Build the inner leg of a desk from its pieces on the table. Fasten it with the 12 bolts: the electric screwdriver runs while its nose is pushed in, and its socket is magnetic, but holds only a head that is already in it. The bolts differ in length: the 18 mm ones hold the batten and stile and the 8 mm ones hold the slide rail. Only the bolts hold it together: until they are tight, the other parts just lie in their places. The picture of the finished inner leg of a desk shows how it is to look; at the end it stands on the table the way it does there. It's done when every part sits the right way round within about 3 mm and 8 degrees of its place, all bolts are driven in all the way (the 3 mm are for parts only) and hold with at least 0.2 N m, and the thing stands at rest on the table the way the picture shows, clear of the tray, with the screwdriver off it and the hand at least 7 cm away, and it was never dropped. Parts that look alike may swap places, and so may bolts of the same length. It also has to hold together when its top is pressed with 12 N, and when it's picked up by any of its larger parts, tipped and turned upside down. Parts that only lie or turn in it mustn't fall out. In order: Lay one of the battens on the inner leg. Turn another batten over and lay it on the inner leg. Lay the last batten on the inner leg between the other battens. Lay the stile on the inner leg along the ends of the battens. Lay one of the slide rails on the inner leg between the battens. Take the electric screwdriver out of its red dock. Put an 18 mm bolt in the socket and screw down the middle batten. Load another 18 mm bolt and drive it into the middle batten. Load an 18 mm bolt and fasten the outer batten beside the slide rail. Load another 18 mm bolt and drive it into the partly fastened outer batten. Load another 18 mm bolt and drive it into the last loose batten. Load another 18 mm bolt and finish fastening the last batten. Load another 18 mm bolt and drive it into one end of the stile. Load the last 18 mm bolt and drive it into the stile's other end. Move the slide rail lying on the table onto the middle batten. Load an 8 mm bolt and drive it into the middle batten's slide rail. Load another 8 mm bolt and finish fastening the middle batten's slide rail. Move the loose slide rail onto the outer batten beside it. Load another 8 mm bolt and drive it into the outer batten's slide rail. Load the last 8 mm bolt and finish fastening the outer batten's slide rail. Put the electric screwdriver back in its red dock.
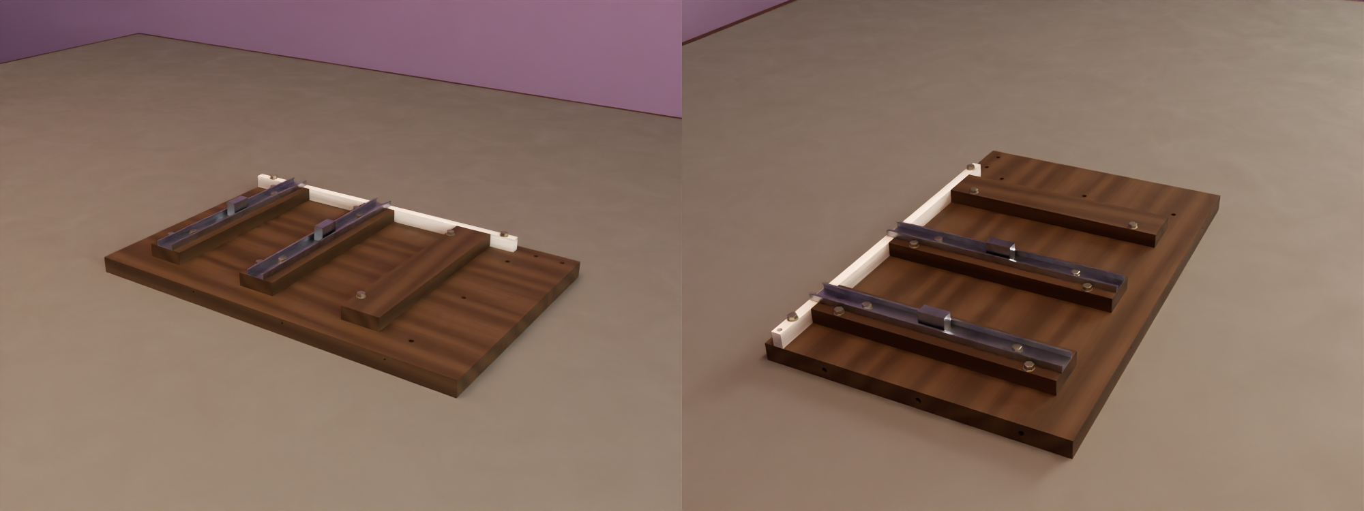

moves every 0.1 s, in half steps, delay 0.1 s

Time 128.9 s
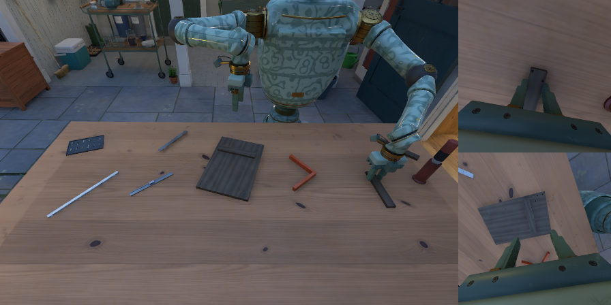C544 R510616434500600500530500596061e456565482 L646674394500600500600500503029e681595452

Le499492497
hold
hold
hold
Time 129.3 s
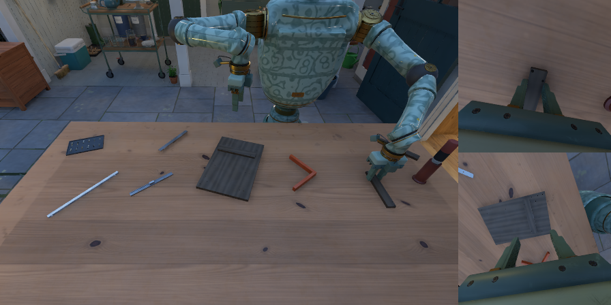C544 R510616434500600500530500596061e456565482 L646674394500600500600500503029e681594451

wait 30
R502500501499498497500
R508502498500492493500 L500494500
R517504496499484486503 L500488500
R530508493497472475500 L500472500
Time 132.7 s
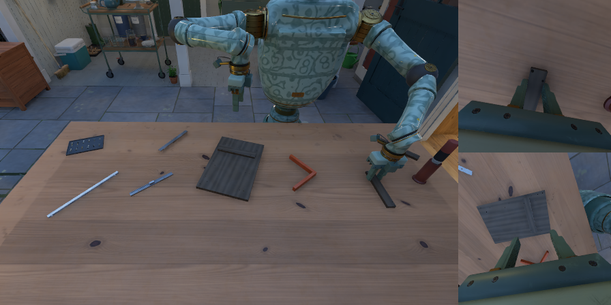C544 R511617433504600500525499597062e456566482 L646673394500600500600500503029e681593451

R543512491492460467493 L499456502
R550514491489454460500 L489438507499500506500
R553516490487450457500e494516513 L476428516499502516500
R552516488481450455500 L453434527501502533500
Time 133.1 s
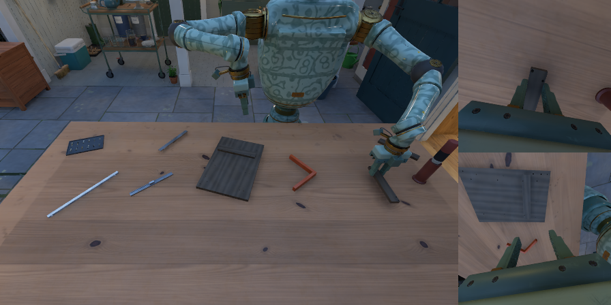C544 R521619431529596499495502600057e455570484 L644663395497600499600503502029e687587453

R552514488476452455500 L430448541502500550500
R551512487473456455500 L419462548501502559500
R551510487472460457496 L415466551501502564500
R552510488468462457500 L410464555500502566500
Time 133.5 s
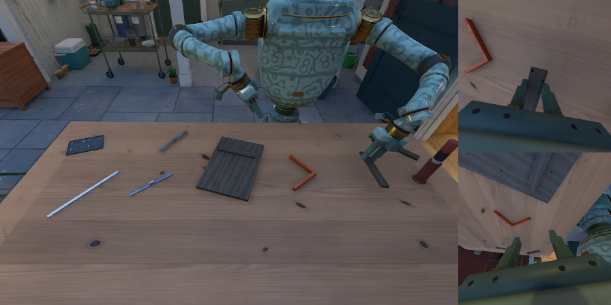C544 R532622428558581499466526590054e455575485 L629652403461592500592539501029e696590460

R552510488463462454500 L409456557500500568500
R552510488458464453500 L406452557499500570500
R552510488457468455500 L407450556499500570500
R550508488456474457500 L410450555499500570500
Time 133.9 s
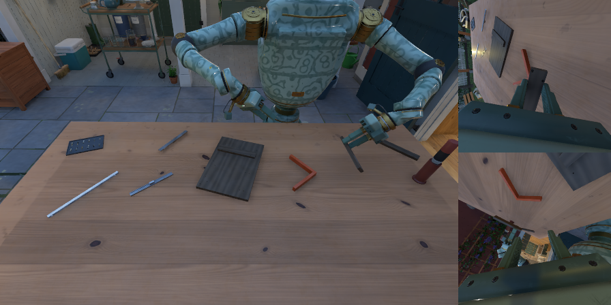C544 R543625425581558499457561567053e457584483 L609643416422563500563578501029e700600470

R547506489456478457496 L414452555499500570500
R547508489453482457500 L421454552500500566500
R548510490450484455500 L428456548499500558500e466580540
R550510488449488457500e539574491 L446466537499500547500
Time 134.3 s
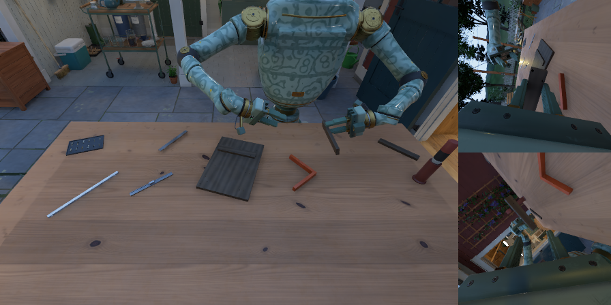C544 R553627422596529499473590535049e463598481 L592633427402520501520598501029e695616479

R551508489452492459500 L464476525499498532500
R556504492462496467500 L481486512499498516500
R561504496476500478503 L494496506
R553502498487500490500
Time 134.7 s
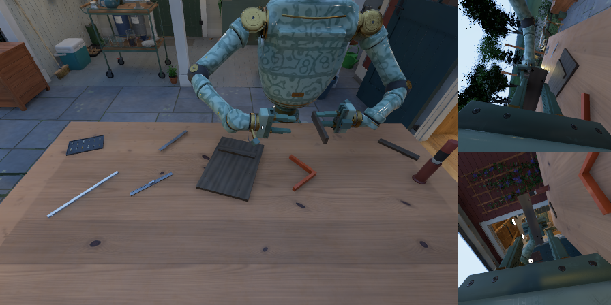C544 R565629420600503500497600503049e473611479 L585628431400501500501600500029e691623483

R539500501495500497496
R521498501
R508498502 L499500502499500502500
hold
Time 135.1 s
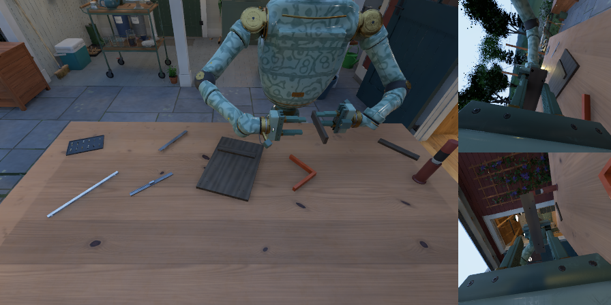C544 R572629420600500500500600500048e476614477 L585629431400501500501600500029e691623483

hold
hold
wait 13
R502500501
R513500501
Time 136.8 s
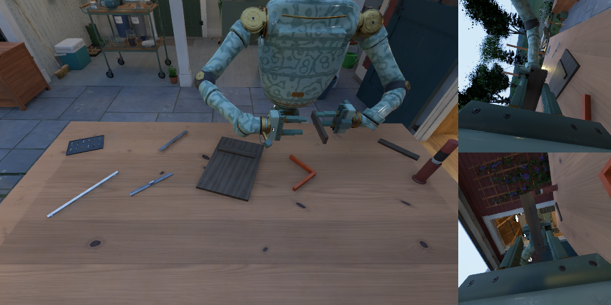C544 R572629420600500499500600500048e476614477 L585629431400500500500600500029e691623483

R528500501
R542500500
R549502500
R547500501
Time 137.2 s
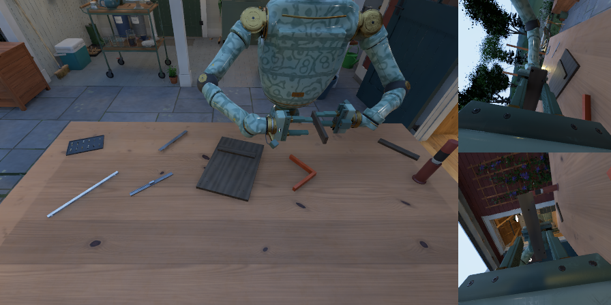C544 R580629420600499500501600500048e480616474 L585629431400500500500600500029e691623483

R538500502
R524498503
R511498502
hold
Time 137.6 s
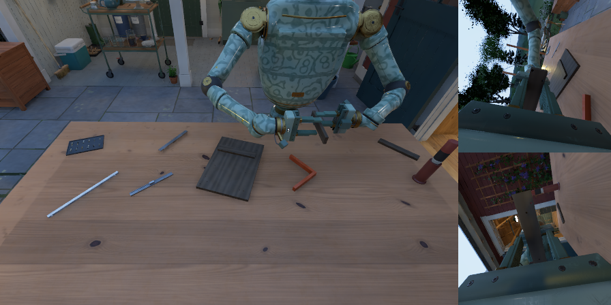C544 R586629420600500499500600500048e483617473 L585629431400500500500600500029e691623483

hold
R500500500500500500460
R500500500500500500460
R502498501500500500460
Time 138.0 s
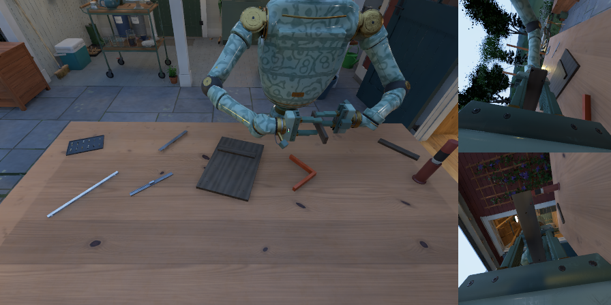C544 R586629420600499500501600500029e483617473 L585629431400500500500600500029e691623483

R499500502499500502490
R499500502500500500490
R499500502500500500490
hold
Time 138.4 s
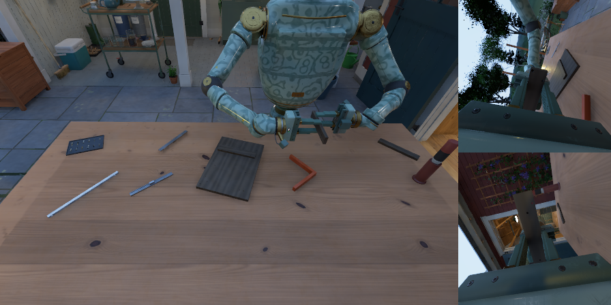C544 R586629420600500499500600500029e483617473 L585629432400500500500600500029e691623483

hold
L500498500500500500500
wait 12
L500498500500500500526
hold
hold
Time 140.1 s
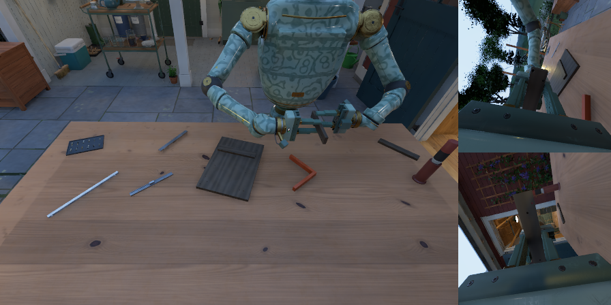C544 R586629420600500499500600500029e483617473 L585629431400500500500600501055e691623483

hold
L503500502e499508506
L517500503
L534500502e510506522
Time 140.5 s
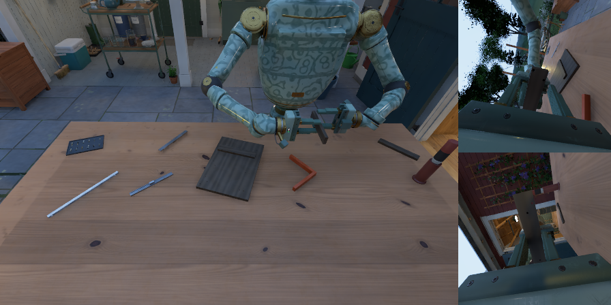C544 R586629420600500499500600500029e483617473 L587629432400500500500600501055e691624484

R502498501 L562498503499500497500
R502500501 L583498502500500493500e539482536
L592494500500502477500
R497500501499500502500 L589490501500502458505
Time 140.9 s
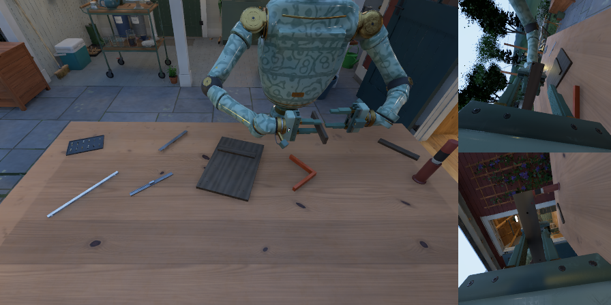C544 R586629420600500500500600500029e483617473 L603628431400509500509600500055e700619490

R485504493495500509500 L586488501500500443500
R470510488488498516500 L584486505500500434497
R449522480478496529500 L582486504500502434500
R431530471470496538500 L581484503500502434500
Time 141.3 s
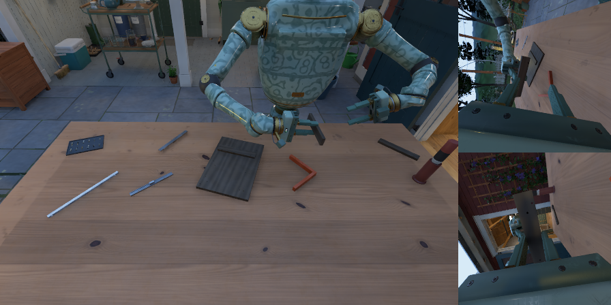C544 R580632417599512500488599490029e479612471 L621625432414551500551586500057e714597488

R418534466464492544500 L582482504501502433500
R408536462461488549500 L588478505500500432500
R402536461461484551500 L592478503499500429500
R402534461464482551500 L592478503501502430506
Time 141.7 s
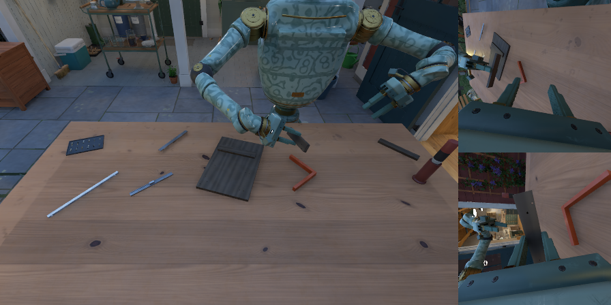C544 R561640409589545500458582462029e473600468 L640621433450586500586550500057e717583485

R407532464468478548500 L591476502501502430500
R412532464471476548500 L586476501500500434497
R410532463472474549500 L567480499501500449500
R405532463474470550500 L543486498502502466500
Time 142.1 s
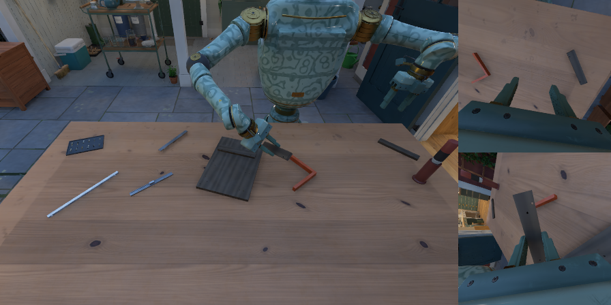C544 R540647401568574500442553437029e472590465 L658617432492600499600508500060e715575480

R402534461476466551500 L522492499502502482500
R399532459477464552500
R400530460482462552500
R404530462487462551500
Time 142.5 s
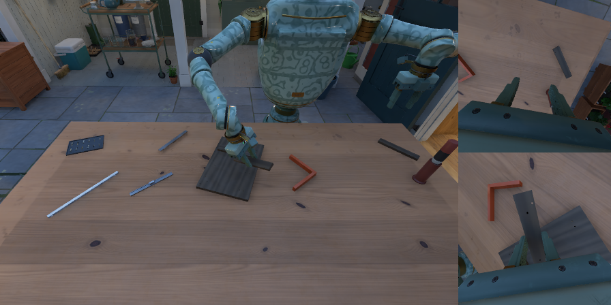C544 R518654393536593500449520417029e476584459 L661616432500600500600500500060e714574479

R407528464490464548500
R414524468492466544500
R435516476495474535500
R459508482497482524500
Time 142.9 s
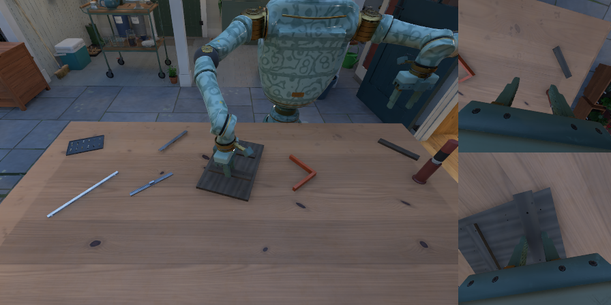C544 R499659386505600500467502406029e482581453 L661616432500600500600500500060e714574479

R482506491500490512500
R497502498
hold
hold
hold
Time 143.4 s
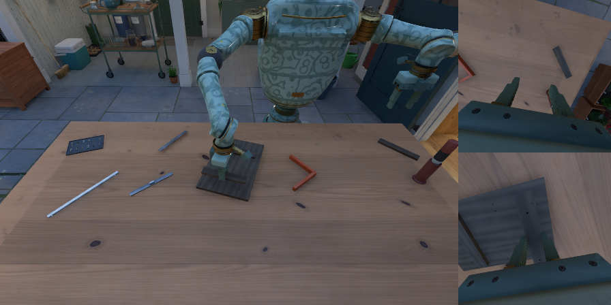C544 R497660385500600500471500404029e484581452 L661616432500600500600500500060e714574479

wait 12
R499504502
R499516502
R499526502
R498534499497500501500
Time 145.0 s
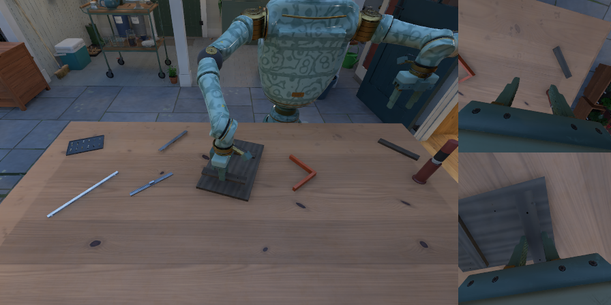C544 R497662385500600500471501404029e485583452 L661616432500600500600500500060e714574479

R500536500
R500530500
R500518500
R499510502
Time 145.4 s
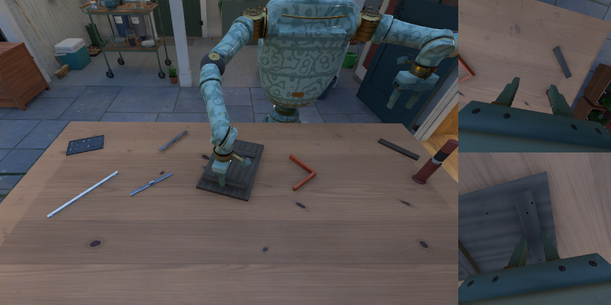C544 R497669385500600499471499404029e487587451 L661616432500600500600500500060e714574479

hold
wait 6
R502500501
hold
R502502501
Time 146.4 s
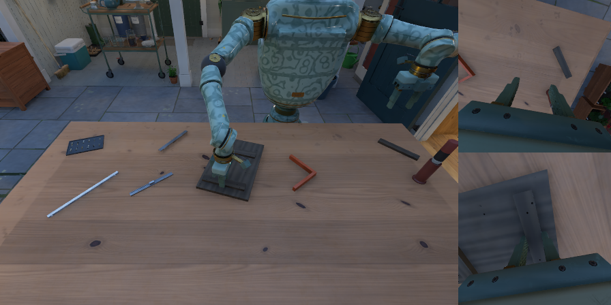C544 R497670385500600499471499404029e487587452 L661616432500600500600500500060e714574479

hold
R500504500
R500504500
hold
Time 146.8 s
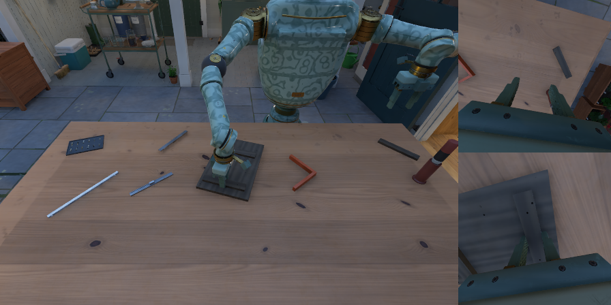C544 R497671385500600499471499404029e488588451 L661616432500600500600500500060e714574479

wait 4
R500502500500500500514
hold
hold
R499500502
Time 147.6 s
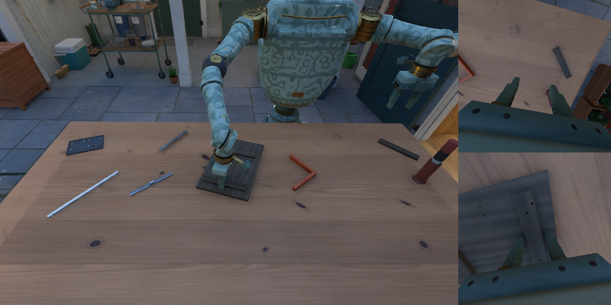C544 R497671385500600500471500404043e488588451 L661616432500600500600500500060e714574479

R499496502
R499490502
R500478500500500500509
R499464502
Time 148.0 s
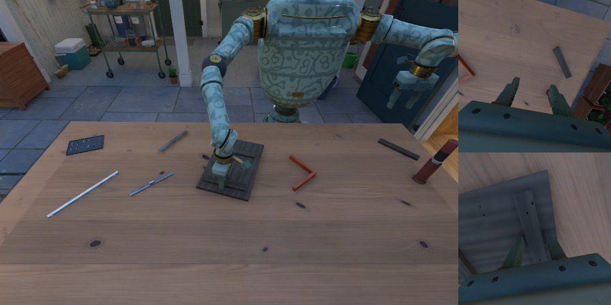C544 R497670385500600500471500404052e487587452 L661616432500600500600500500060e714574479

R499454502500500500510
R500456500
R503466499
hold
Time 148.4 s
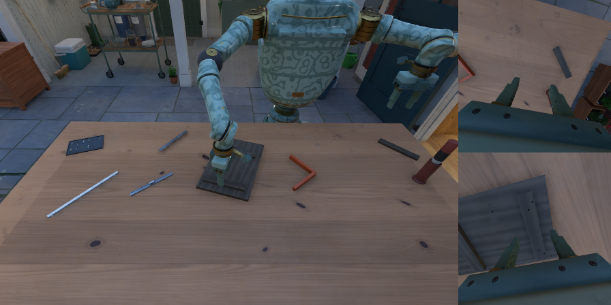C544 R497661385500600499471499404062e484581452 L661616432500600500600500500060e714574479

R499496502
hold
hold
hold
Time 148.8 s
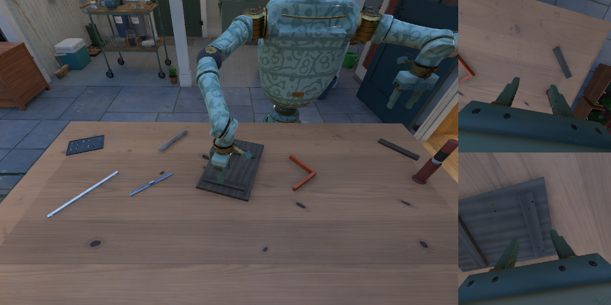C544 R497660385500600500471500404062e484581452 L661616432500600500600500500060e714574479

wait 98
L502500501
L508510502500494500500
L518524504502486501500
L538542507505474503500
L556558509506464506500
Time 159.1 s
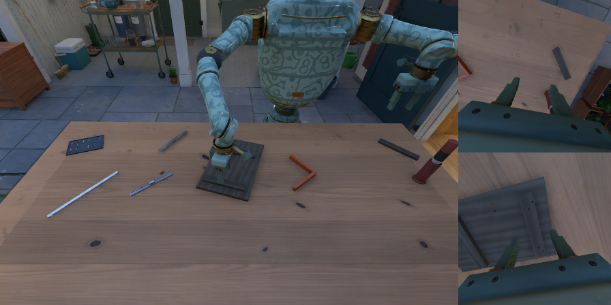C544 R497660385500600500471500404062e484581452 L663619433499600501600500507060e716575482

L565568509507458507500
L565572509509458505500
L561572507510458504500
L561570507510460504500
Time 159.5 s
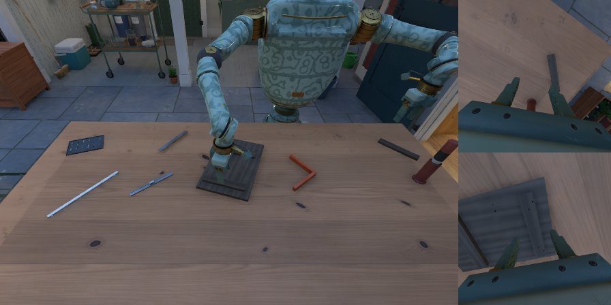C544 R497660385500600500471500404062e484581452 L677635434494600507593503537060e720578492

L560570509508460502500
L559568511509460501500
L547554508507468500500
L532536506504480500500
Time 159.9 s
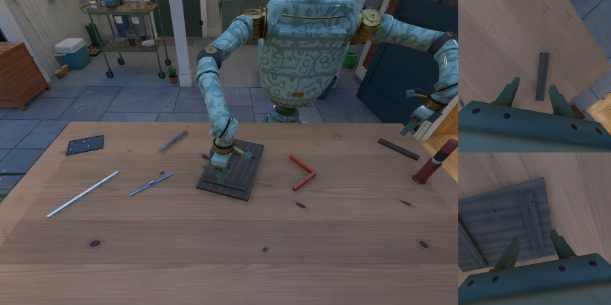C544 R497660385500600500471500404062e484581452 L690650436489599512577501563060e721580495

L516516505502490501500
L505504503
hold
hold
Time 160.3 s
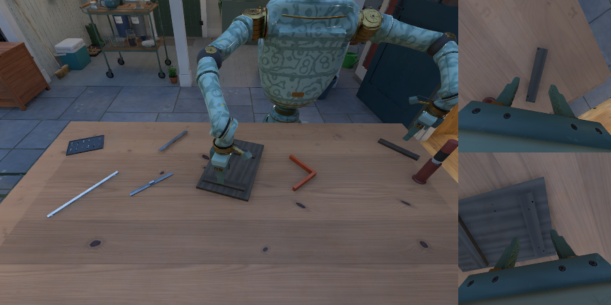C544 R497660385500600500471500404062e484581452 L693653436488598513573500568060e721580496

hold
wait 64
L498504503499500497497
L491516511496500495507
L483532525493500493492
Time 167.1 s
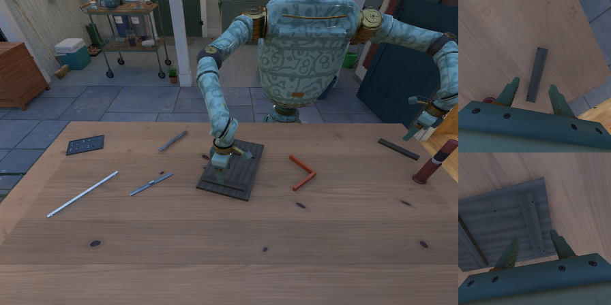C544 R497660385500600500471500404062e484581452 L692654437489599512573500568057e721580496

L477550537487500487500
L475556541483500485490
L476546535487500490500
L481528523493500493500
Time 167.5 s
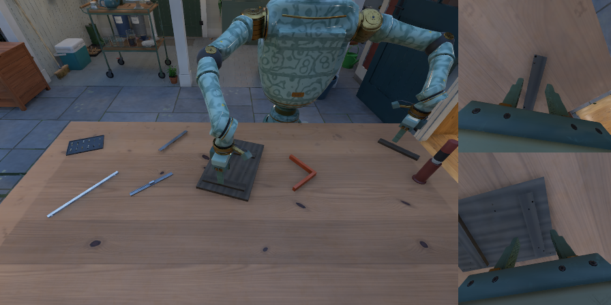C544 R497660385500600500471500404062e484581452 L688665444498600503573500568045e722581500

L491512511
hold
hold
hold
hold
